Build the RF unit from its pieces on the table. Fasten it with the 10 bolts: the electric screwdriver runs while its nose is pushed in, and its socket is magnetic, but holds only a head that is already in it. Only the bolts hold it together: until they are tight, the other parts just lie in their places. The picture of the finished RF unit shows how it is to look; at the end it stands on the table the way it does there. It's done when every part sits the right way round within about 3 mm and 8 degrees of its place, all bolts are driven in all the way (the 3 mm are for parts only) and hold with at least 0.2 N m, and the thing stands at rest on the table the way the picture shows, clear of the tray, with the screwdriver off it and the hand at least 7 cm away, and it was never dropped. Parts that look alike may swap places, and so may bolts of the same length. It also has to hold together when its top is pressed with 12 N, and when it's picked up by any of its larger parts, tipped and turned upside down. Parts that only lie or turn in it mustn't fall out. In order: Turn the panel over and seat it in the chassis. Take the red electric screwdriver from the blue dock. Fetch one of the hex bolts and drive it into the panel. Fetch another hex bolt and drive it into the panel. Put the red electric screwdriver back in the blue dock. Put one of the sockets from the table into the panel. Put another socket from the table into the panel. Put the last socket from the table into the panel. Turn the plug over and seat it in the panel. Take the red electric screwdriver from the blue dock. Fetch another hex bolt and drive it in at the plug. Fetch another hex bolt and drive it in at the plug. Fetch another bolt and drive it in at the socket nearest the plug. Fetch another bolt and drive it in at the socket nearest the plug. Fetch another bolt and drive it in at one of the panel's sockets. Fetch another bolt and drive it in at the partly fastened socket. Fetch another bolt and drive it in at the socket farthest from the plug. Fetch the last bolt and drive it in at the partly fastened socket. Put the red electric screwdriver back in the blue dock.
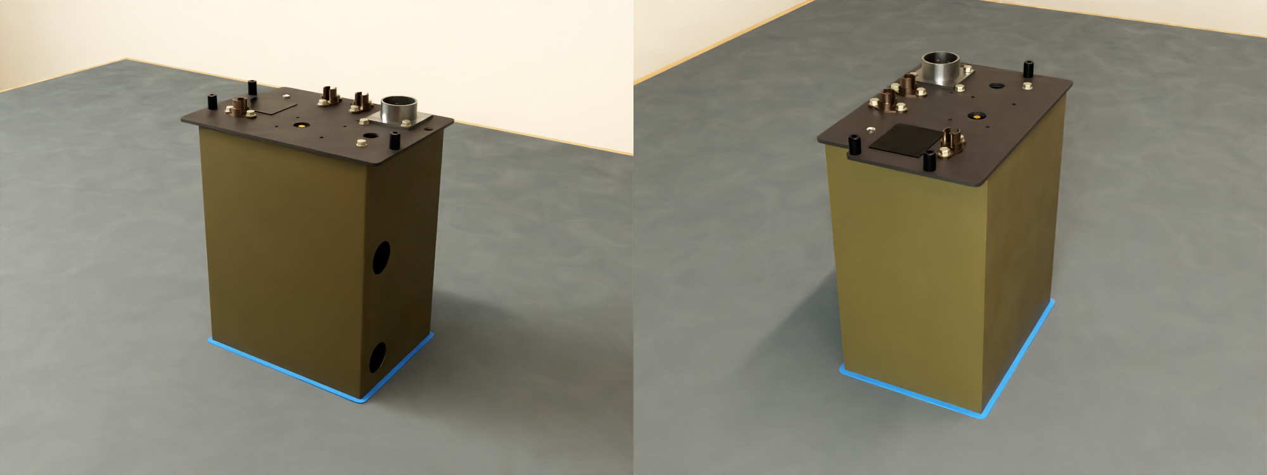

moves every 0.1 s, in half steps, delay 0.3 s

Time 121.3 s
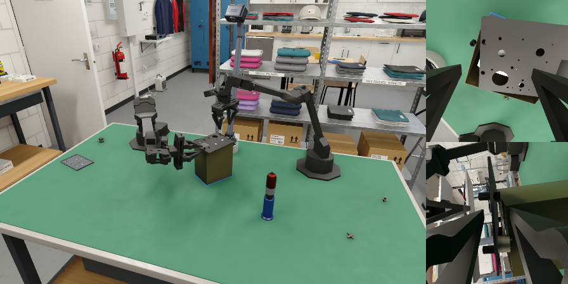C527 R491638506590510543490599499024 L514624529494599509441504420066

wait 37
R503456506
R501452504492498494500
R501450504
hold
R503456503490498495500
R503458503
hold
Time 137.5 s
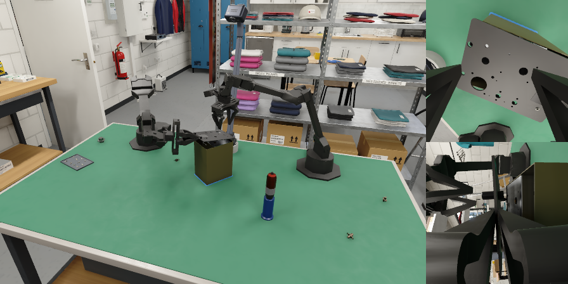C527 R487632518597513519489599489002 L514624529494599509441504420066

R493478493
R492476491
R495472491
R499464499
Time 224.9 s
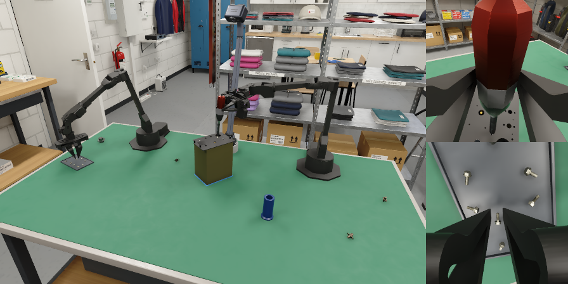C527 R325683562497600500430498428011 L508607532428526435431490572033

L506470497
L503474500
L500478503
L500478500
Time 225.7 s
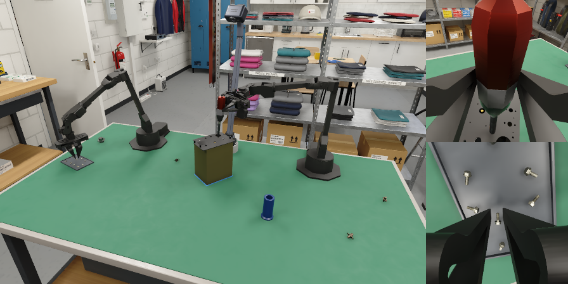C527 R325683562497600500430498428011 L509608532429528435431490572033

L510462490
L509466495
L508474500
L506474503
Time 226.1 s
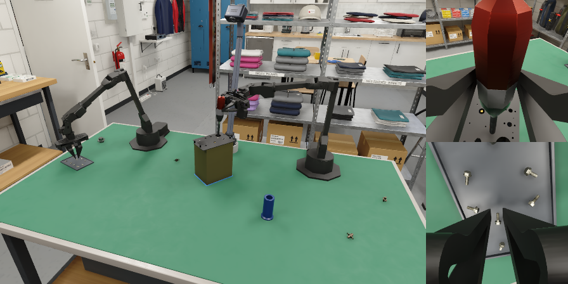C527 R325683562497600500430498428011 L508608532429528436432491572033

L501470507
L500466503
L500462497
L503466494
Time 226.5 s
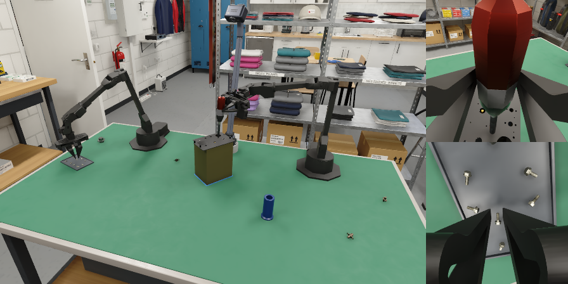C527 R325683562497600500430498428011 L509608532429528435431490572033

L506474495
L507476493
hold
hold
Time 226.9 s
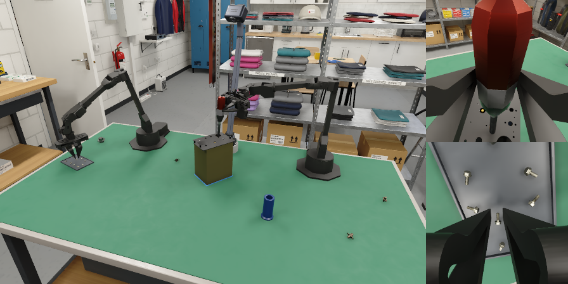C527 R325683562497600500430498428011 L509608532429528436431491572033

hold
hold
hold
hold
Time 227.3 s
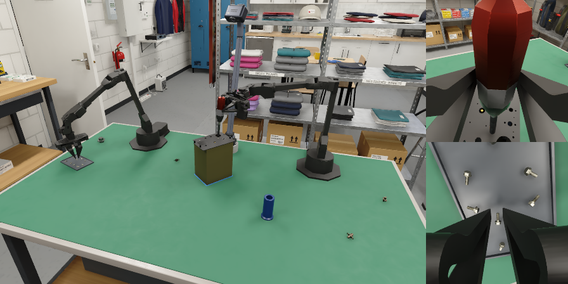C527 R325683562497600500430498428011 L509608532428527436432491572033

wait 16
L509478497
L511488500
L514500503
L514512506
L511518506
L508514506
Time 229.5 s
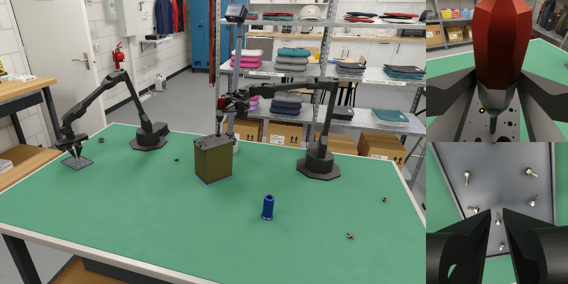C527 R325683563497600500430498428011 L509609532428527436431490572033

L504510504
hold
L504510504
hold
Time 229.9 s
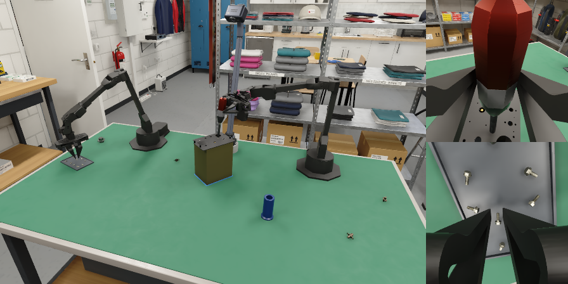C527 R325683563497600500430498428011 L510609532428524435432489572033

hold
hold
hold
hold
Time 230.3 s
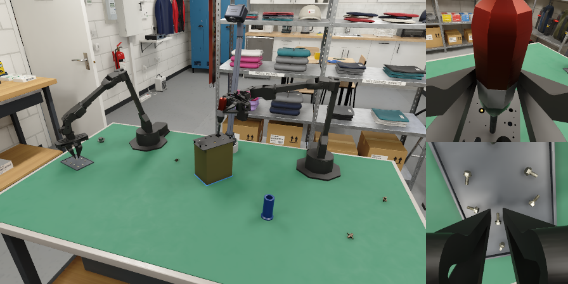C527 R325683563497600500430498428011 L510609532428523435432489572033

hold
L503512506
L503514506
hold
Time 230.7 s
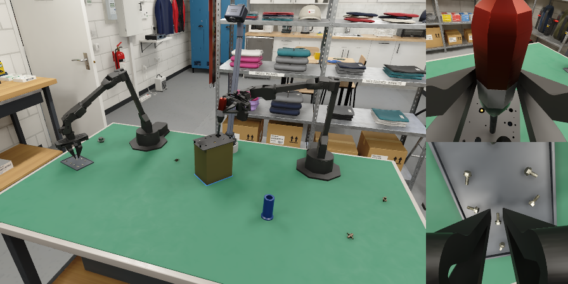C527 R325683563498600500430498428011 L510609532428524435432489572033

hold
hold
hold
L503512506
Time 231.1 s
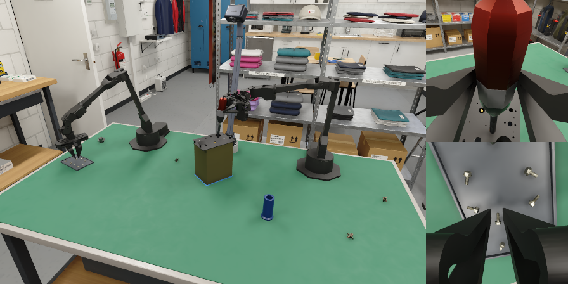C527 R325683563498600500430498428011 L510609532428524435432489572033

L504510504
hold
hold
hold
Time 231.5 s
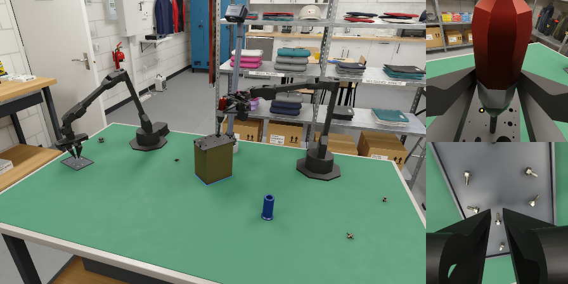C527 R325683563498600500430498428011 L510609532428523435432488572033

L504512504
L506516503
hold
L506514503
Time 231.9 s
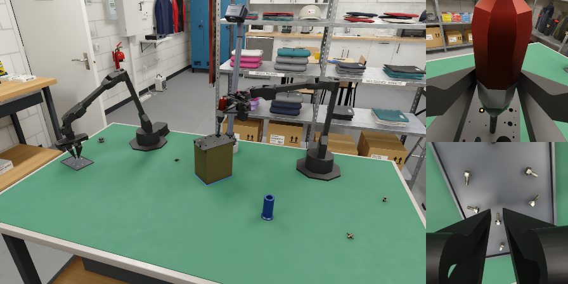C527 R325683563498600500430498428011 L510609532428524435432488572033

L504510504
hold
L504510504
L503512503
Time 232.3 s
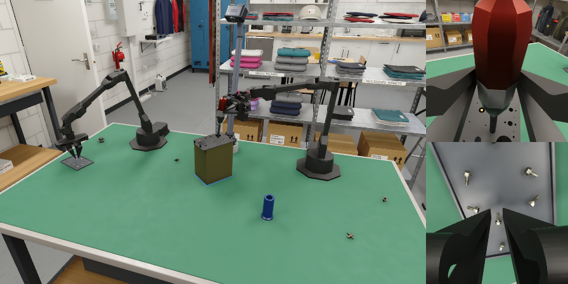C527 R325683563498600500430498428011 L510610532428523435432489572033

L501514504
hold
hold
hold
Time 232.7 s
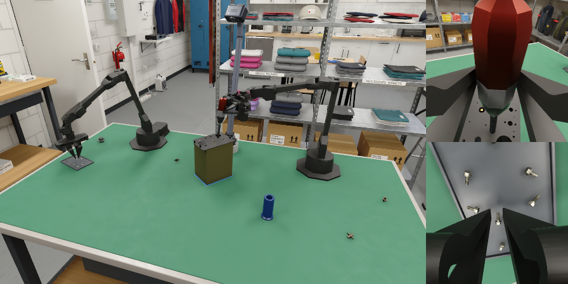C527 R325683563498600500430498428011 L510610532428523435432489572033

hold
hold
hold
hold
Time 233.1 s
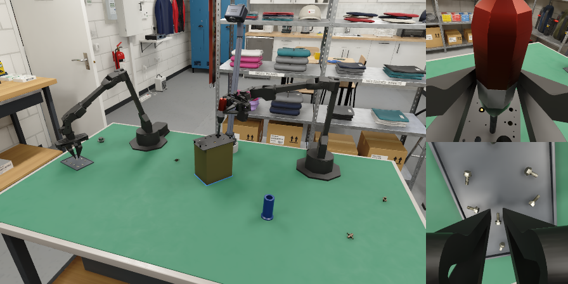C527 R325683563498600500430498428011 L510610532428523435432489572033

hold
hold
hold
hold
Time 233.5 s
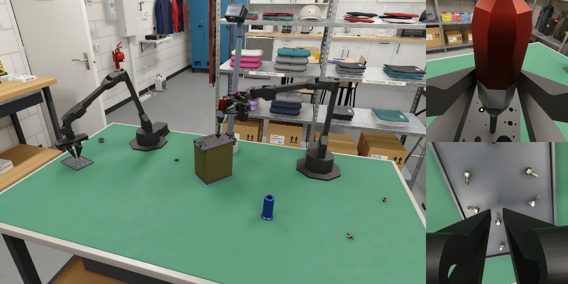C527 R325683563498600500430498428011 L510610532428523435432489572033

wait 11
L500514506
hold
hold
L503512506
L503510506
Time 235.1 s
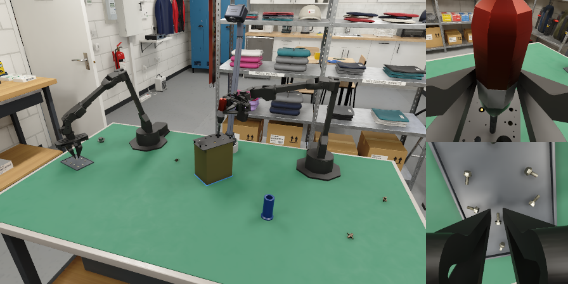C527 R325683563498600500430498428011 L510610532428523435432489572033

L504510504
hold
L503504503
L499494499
L495484494
L493476493
L493474490
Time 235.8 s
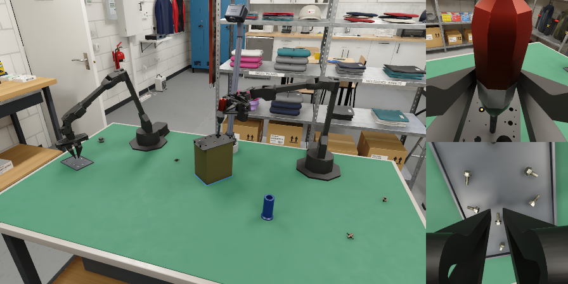C527 R325683563498600500430498428011 L510610532428524435432489572033

L495474491
hold
hold
hold
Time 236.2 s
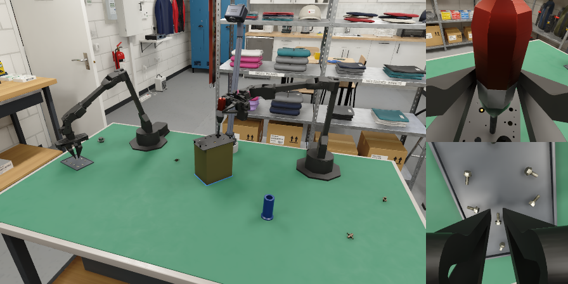C527 R325683563498600500430498428011 L509609532428526436432490573033

hold
hold
hold
hold
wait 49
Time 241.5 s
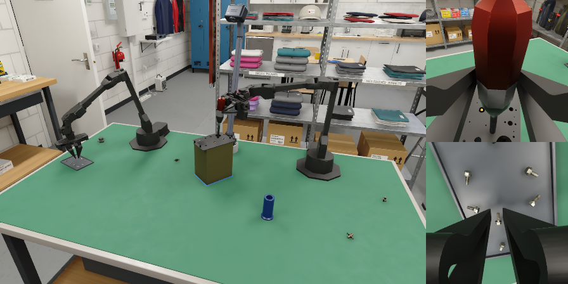C527 R325683563498600500430498428011 L509609532428527436432490572033

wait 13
R493490498498502504500
R493498498497510503500
R492504500497516503500
R493510498497516503500
R494512500497512503500
R494510500
R497508500
hold
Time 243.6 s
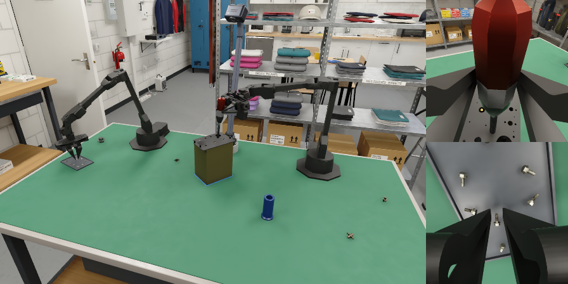C527 R324684562497600500426498432011 L509609532428527436432490572033

hold
hold
hold
hold
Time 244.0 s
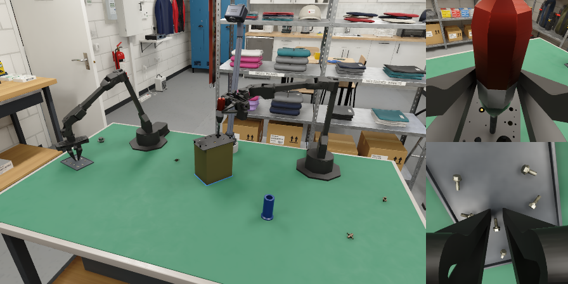C527 R324686562496600499425497434011 L508609532428527436432490572033

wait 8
R497494500
R497488500
R497482500499502501489
hold
hold
hold
hold
hold
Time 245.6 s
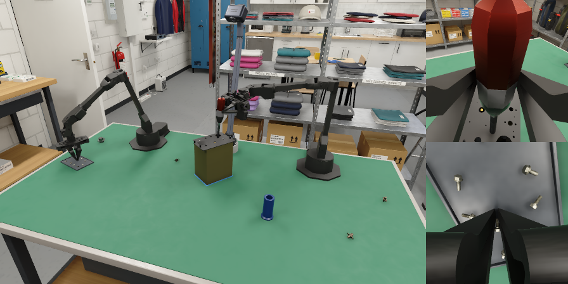C527 R325686562497600499425497434002 L508609532428527436432490572033

hold
hold
hold
hold
hold
hold
hold
hold
hold
R492482497
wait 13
R490468495
R488444492497500506500 L500474494495500507500
R499426484496504504500
R526416473494514500500
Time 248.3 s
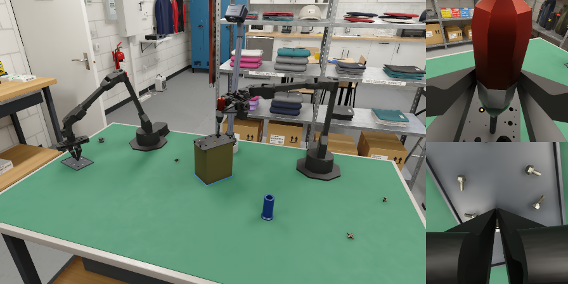C527 R325686563498600500425498434001 L508609532428527436432490572033

R564424460495524491500
R594436445494532484500
R613448442494536479500
R624458445497538476500
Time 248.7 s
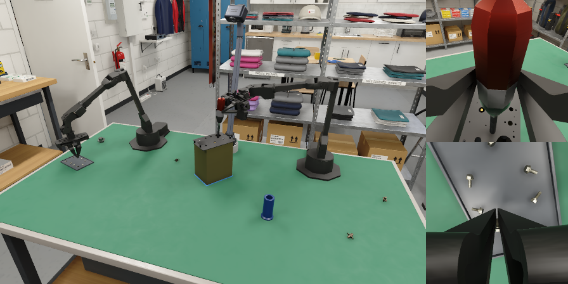C527 R326681563500600501423500436001 L508609532428527436432490572033

R626460451498540474500
R628460452500540473500
R629458454502538473500
R630458455502538473500
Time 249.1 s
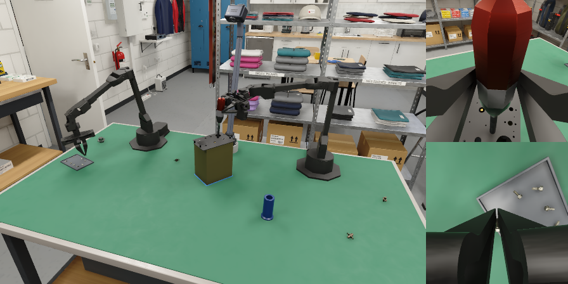C527 R342674555511599499412509453001 L508609532428527436432491572033

R633458458504538472500
R635458460505536473500
R634458463507536472500
R636458464508536471500
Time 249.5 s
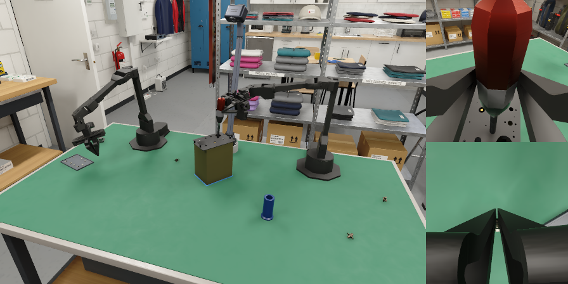C527 R362670548526596497407525475001 L508609532428527436432491572033

R636456467511536471500
R634454468512536469500
R636452470512536469500
R636452470514536468500
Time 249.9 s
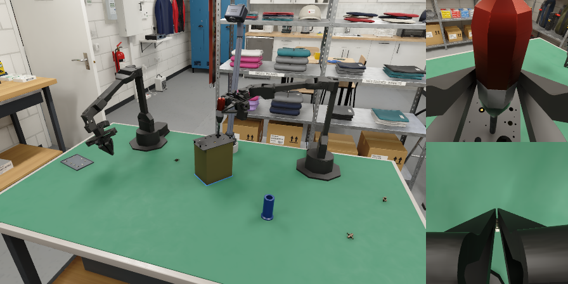C527 R383666543541591496409540497001 L508609532428527436432491573033

R634450471515536469500
R634450474518538467500
R635448475521538467500
R635446478523538465500
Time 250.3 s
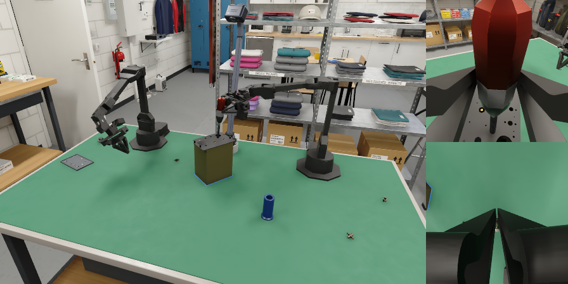C527 R404661538554584494419554520001 L508609532428527436432491573033

R635444481527538464500
R634440485531538463500
R632438487534540460500
R632436489537542460500
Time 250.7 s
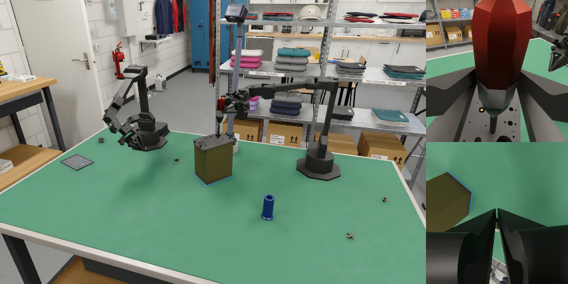C527 R424655534567574493436562545001 L508609532428527436432491573033

R632434489543544458500 L497466491498498504500
R632434492548546458500 L490456490499500496500
R628438493555546457500 L478434488500500494500
R620442495558546457500 L465408486503500497500
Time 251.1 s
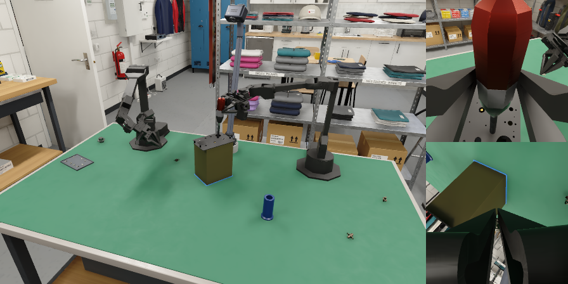C527 R445649532579561490462560570001 L508609532428527436432491573033

R609446494558542460500 L447388484505496506500
R596450495555538462500 L425394487508490506500
R581458496551534467500 L413408491
R567470498545528472500 L408428492
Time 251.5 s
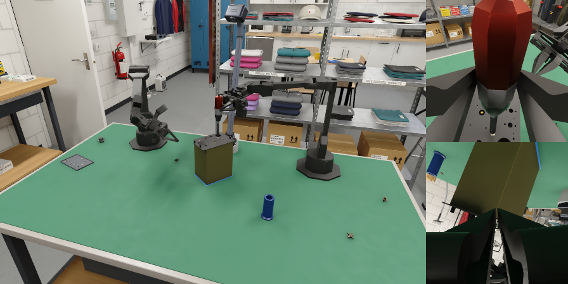C527 R465642531587547486494538592001 L506606532429531437432495573033

R550488500535522479500 L416444488500498508500
R531506501 L427454483495502510500
R517518501 L446464480494502511500
R508520500504504496500 L467476479495502513500
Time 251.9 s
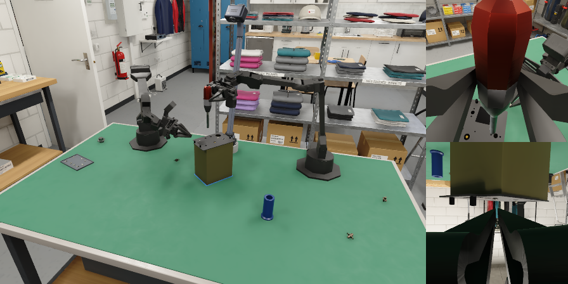C527 R478636530591536481518508598001 L493596532432534435430494571033

R503514500502502496500 L487476480497500514500
R504506502 L505466482498500515500
L513466482498498513500
L518468484
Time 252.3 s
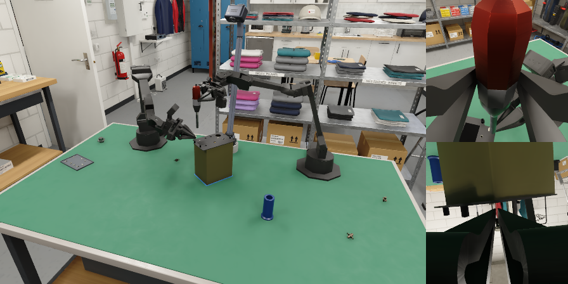C527 R482639530592533478524498597001 L482597530431533436430495572033

L520460484
hold
hold
hold
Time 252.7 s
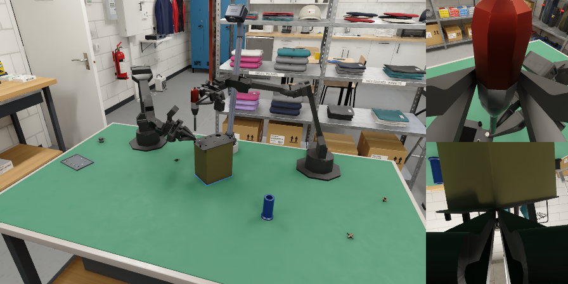C527 R482640530592532478524497597001 L481600529431532435430494572033

hold
hold
hold
hold
hold
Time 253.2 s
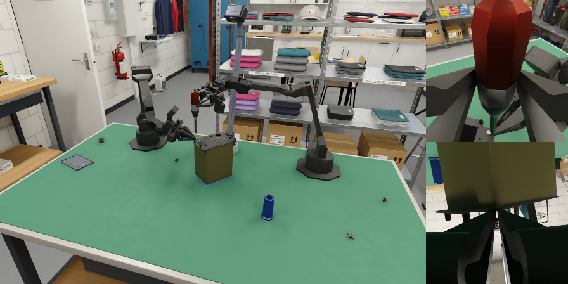C527 R482640530592532478524497597001 L481601529431533435430494571033

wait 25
L519440488
L520444487
L523448484
L523450481
L523452481
L520450484
L519448488
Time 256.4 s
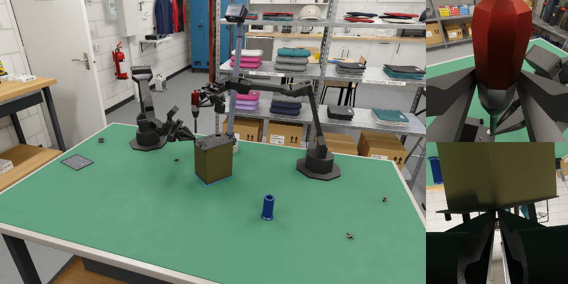C527 R482640530592532478524497597001 L482602529431533435430494571033

L519446491
L517448492
L519452491
L517454489
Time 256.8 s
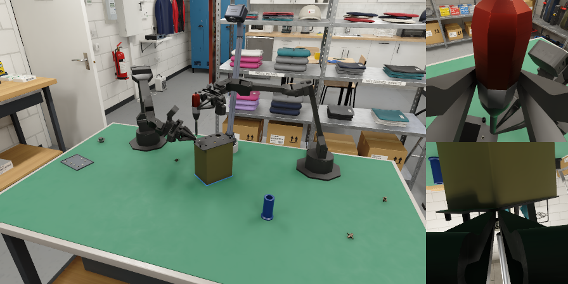C527 R482640530592532478524497597001 L482604528431533435430494571033

L513454488
L510452485
L511450482
L512448483
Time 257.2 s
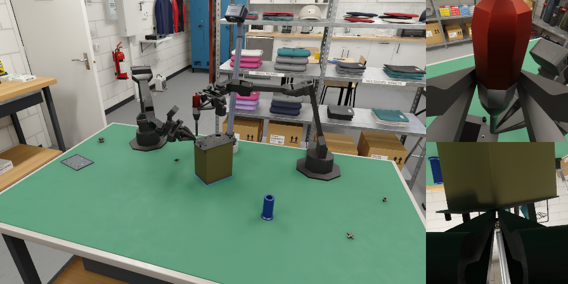C527 R482640530592532478524497597001 L483605528431532435430493571033

L513452491
L514454498
hold
hold
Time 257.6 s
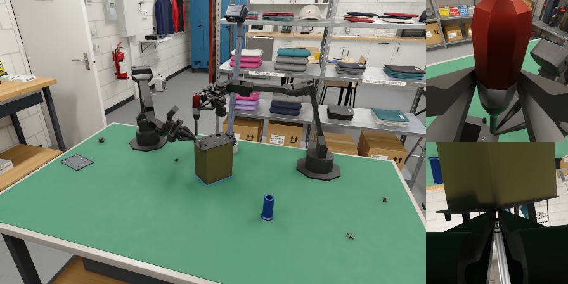C527 R482640530592532478524497597001 L483605527431532435430493571033

L513454499
hold
hold
hold
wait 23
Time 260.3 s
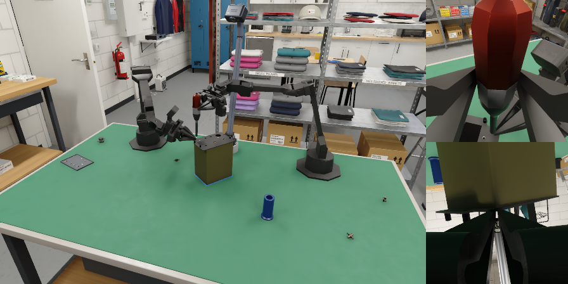C527 R482640530592532478524497597001 L483604527431531435430493571033

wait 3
L513464502
L513476505
L514486503
L514494501
L511500498
L510502496
L509506497
